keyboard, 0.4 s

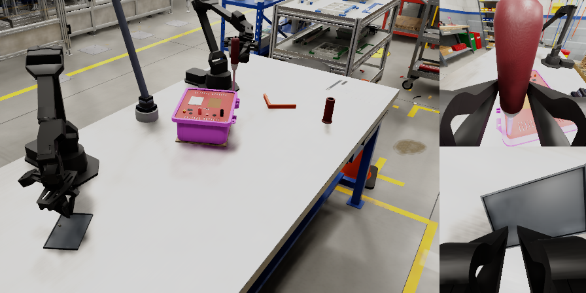R -422 817 949, 9 100 4, -23 6 -97, 12. L 81 576 1680, -31 31 -90, -94 1 33, 34. Camera 852, 2 52 86, 100 -3 0

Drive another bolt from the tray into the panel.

R> a30 f8 s16 k1 e4 j5 L> f1 x10
